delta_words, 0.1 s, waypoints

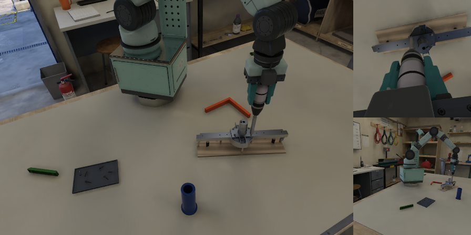R 209 443 540, 0 100 0, -100 0 0, 36. Camera 670, -5 68 73, 100 7 0

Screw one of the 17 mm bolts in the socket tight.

R down 2 close 36
